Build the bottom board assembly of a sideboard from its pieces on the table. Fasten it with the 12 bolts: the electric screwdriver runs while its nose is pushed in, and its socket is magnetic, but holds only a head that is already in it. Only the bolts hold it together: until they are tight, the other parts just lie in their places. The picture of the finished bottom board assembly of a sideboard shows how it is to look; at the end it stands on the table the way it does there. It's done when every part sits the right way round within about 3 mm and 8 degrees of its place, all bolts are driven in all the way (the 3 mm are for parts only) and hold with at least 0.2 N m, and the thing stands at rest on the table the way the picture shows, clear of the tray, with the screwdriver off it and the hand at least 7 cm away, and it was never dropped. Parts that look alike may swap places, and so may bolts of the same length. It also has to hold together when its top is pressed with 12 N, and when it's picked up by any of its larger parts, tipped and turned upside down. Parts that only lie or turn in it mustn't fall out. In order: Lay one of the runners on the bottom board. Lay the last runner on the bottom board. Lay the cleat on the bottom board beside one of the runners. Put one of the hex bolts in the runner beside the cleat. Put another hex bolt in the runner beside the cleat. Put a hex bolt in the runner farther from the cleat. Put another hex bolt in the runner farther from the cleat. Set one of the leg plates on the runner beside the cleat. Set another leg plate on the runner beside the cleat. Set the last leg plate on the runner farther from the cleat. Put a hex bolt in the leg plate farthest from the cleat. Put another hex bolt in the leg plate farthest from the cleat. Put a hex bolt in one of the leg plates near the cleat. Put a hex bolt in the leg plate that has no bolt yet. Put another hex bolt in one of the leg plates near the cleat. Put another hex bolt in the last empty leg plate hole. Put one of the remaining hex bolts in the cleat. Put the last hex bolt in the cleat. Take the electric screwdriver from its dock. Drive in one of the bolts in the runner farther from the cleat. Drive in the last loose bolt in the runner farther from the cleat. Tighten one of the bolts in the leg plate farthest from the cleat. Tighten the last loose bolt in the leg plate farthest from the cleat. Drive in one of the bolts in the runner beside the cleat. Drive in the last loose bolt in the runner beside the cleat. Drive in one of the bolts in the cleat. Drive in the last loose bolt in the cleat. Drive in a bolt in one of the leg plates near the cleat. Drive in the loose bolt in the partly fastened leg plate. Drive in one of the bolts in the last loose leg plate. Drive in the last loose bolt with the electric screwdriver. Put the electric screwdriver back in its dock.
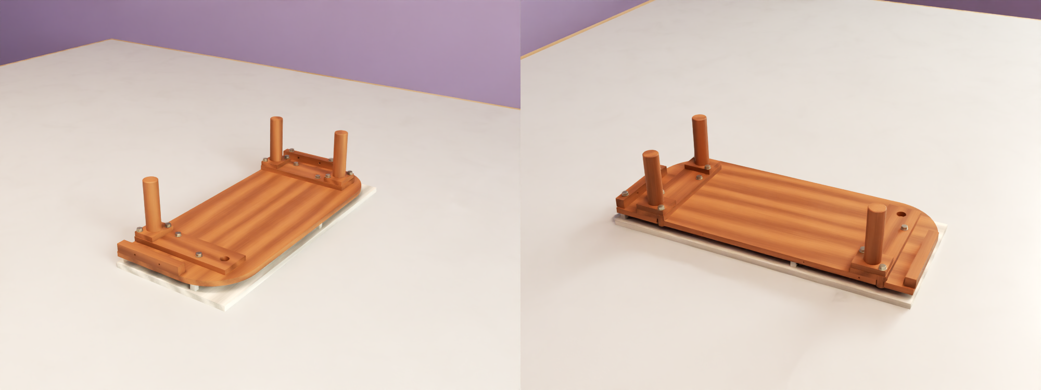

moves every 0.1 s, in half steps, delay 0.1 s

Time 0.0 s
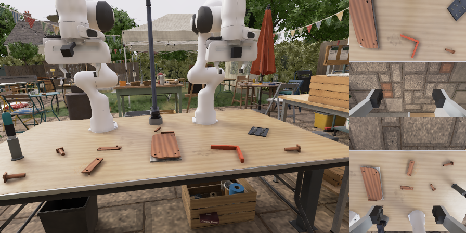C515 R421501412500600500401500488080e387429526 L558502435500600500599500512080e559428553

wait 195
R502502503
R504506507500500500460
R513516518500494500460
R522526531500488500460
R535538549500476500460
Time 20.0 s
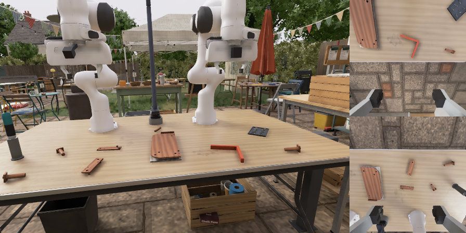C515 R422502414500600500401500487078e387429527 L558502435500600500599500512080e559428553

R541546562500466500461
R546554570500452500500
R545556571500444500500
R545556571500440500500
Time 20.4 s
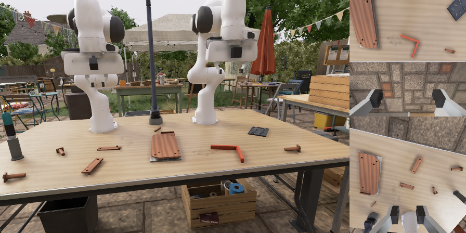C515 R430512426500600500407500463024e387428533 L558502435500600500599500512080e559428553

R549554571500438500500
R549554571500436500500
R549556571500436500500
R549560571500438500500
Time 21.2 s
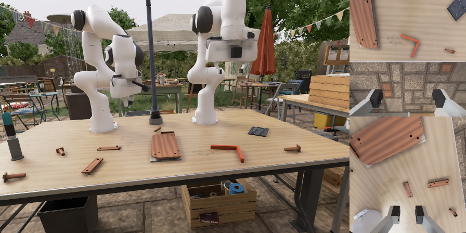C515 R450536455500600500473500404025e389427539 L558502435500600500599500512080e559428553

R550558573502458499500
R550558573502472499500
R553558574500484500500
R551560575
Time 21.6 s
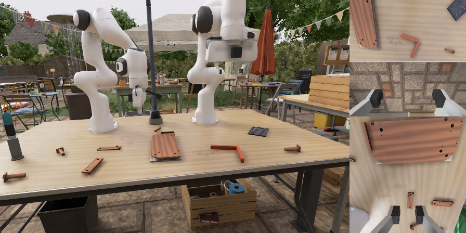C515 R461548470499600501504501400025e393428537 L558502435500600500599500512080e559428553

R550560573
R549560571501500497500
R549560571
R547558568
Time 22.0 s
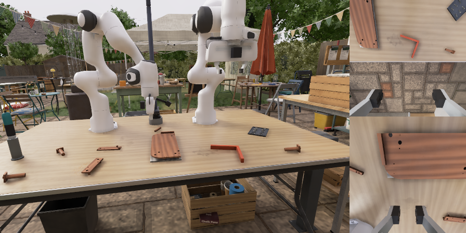C515 R471560486499600500506500400025e400430532 L558502435500600500599500512080e559428553

R546556566
R538546555
R530536545
R519522526
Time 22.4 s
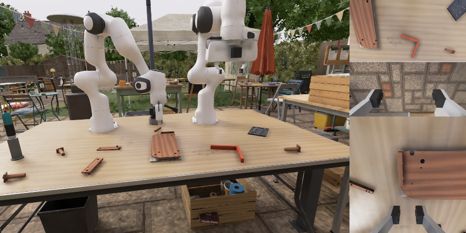C515 R480572499499600500506500400025e409435525 L558502435500600500599500512080e559428553

R510512513
R504504503
R503500501
hold
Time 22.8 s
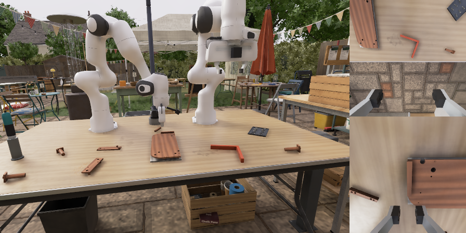C515 R483575503500600500506500400025e412437524 L558502435500600500599500512080e559428553

hold
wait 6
R500502500
R500506500
R500514500500500500492
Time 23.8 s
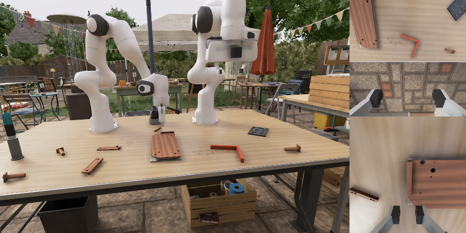C515 R483575503500600501506501400025e412437524 L558502435500600500599500512080e559428553

R501526497
R500534496
R501536497
R501530497
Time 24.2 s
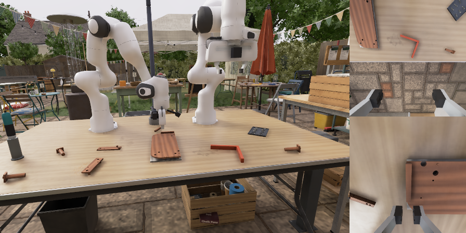C515 R483580503500600501506501400017e416439521 L558502435500600500599500512080e559428553

R501524497
R501516497
R498512501
R498508501
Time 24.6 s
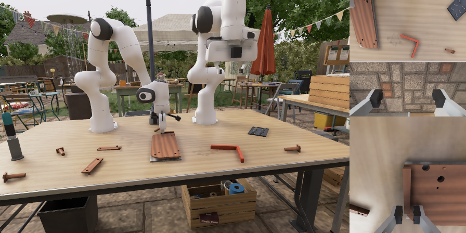C515 R483585502500600501507501400017e419442518 L558502435500600500599500512080e559428553

R501506502
hold
R501502502
R500500500499500498484
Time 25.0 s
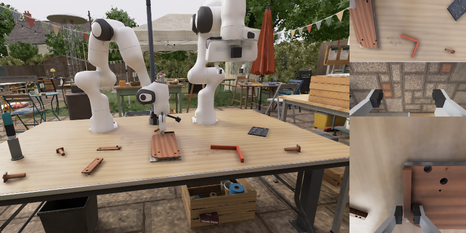C515 R483586502500600501507501400017e420443518 L558502435500600500599500512080e559428553

hold
hold
hold
hold
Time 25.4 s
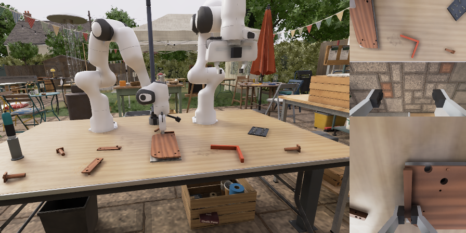C515 R483586502501600500507500400010e420443518 L558502435500600500599500512080e559428553

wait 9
R503500501498502501500
R504500500500504500500
R508500498500506500500
R510500497500508500500
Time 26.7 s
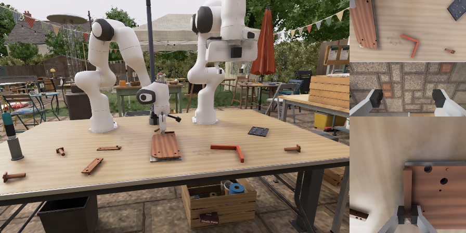C515 R484586502500600500505500400010e421443518 L558502435500600500599500512080e559428553

R513500495500510500500
R515500494500514500500
R517500493500516500500
R518500495500516500500
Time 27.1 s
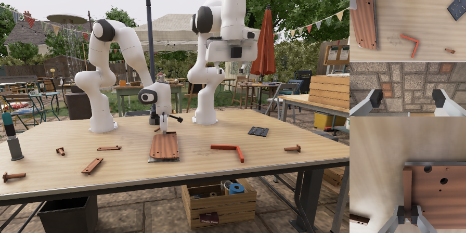C515 R487586501500600500498500400010e422444518 L558502435500600500599500512080e559428553

R518500495500514500500
R513498495500512500500
R510498494500510500500
R509498495500508500500
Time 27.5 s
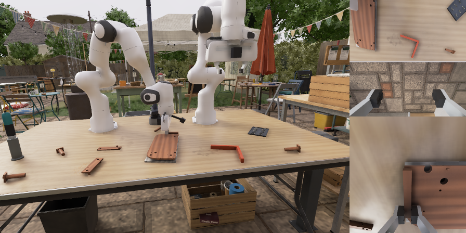C515 R490586500500600500489500401010e423445518 L558502435500600500599500512080e559428553

hold
R502500499
R502500499
R502498499500502500500
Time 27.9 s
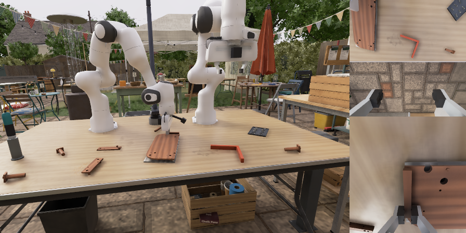C515 R491586500500600500487500401010e424445518 L558502435500600500599500512080e559428553

R500498500
hold
hold
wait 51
R500500500500502500515
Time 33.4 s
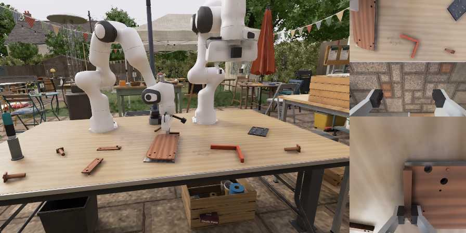C515 R491586500500600500486500401010e424445518 L558502435500600500599500512080e559428553

R500500500500502500508
hold
R500498500
R500496500
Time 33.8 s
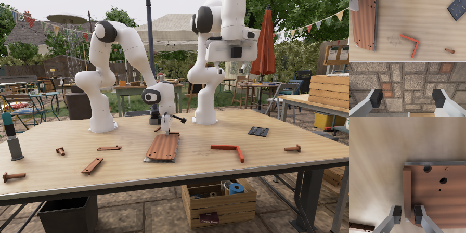C515 R491586500500600500486500401018e424445518 L558502435500600500599500512080e559428553

R500488500
R501480502
R500468500
R495460498500500500540
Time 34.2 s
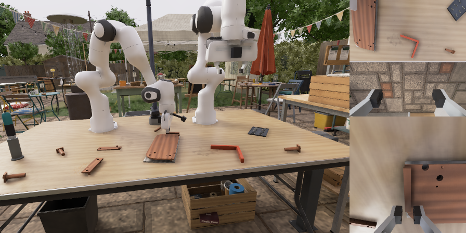C515 R491583500500600500486500401018e422444519 L558502435500600500599500512080e559428553

R485452490500500500540
R474450487500500500540
R457452476500500500532
R443456468
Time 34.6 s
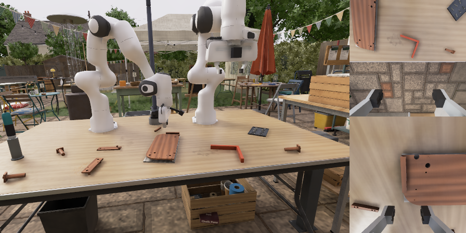C515 R487573498501600499486500401049e415438522 L558502435500600500599500512080e559428553

R431464459
R421472457501500502500
R413482455
R412486453501498502500
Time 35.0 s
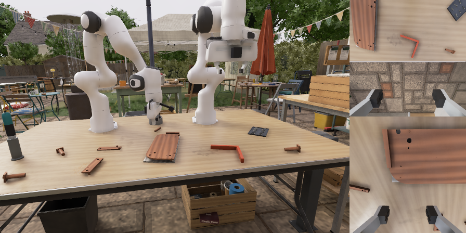C515 R472566489501600500486500401059e404432528 L558502435500600500599500512080e559428553

R412494453501496502500
R411500451501494502500
R411508451498492501500
R411512451498492501500
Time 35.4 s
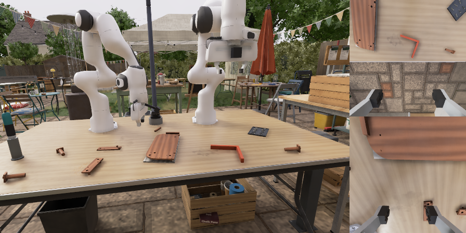C515 R454565479500600501490501401059e397430532 L558502435500600500599500512080e559428553

R413520455501492502500
R416526457501492502500
R424530462498492501500
R431534467498494501500
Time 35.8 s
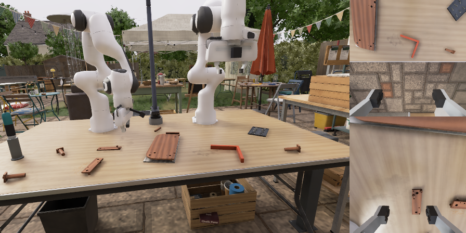C515 R436570470500600501497501400059e394430528 L558502435500600500599500512080e559428553

R446532473
R460530481500498500500
R475520489
R485514494
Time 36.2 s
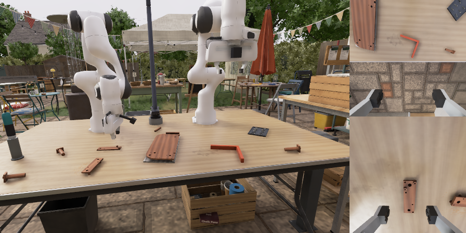C515 R426576465500600500500500400059e393432521 L558502435500600500599500512080e559428553

R494506497
hold
hold
hold
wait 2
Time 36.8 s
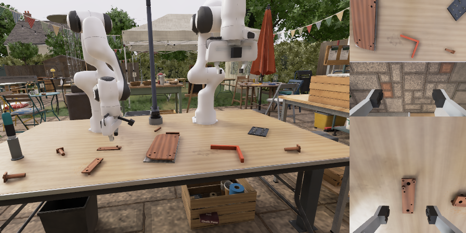C515 R424577465500600500500500400059e393433518 L558502435500600500599500512080e559428553

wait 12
R500502500
R500506500
R500516500500500500490
R500528500
R499538498500502500500
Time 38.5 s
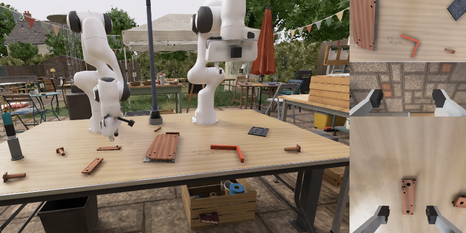C515 R424579465500600500500500400054e394433517 L558502435500600500599500512080e559428553

R498544497
R498542497
R498534501
R500524500
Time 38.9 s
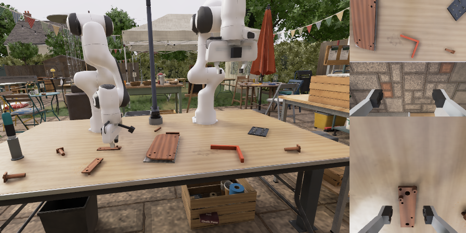C515 R424587464500600501499501400049e398438508 L558502435500600500599500512080e559428553

R500516500
R500510500
hold
R498502501
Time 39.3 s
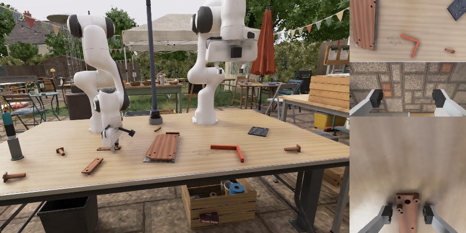C515 R424591464500600500499500400049e400441504 L558502435500600500599500512080e559428553

R500502500500500500460
R500502500500500500460
R500500500500500500460
R500500500500500500464
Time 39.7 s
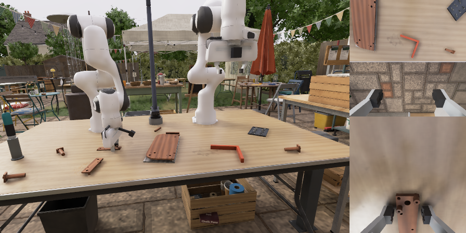C515 R424591464500600500499500400037e400441504 L558502435500600500599500512080e559428553

R500500500
hold
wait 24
R500498500
R501496502
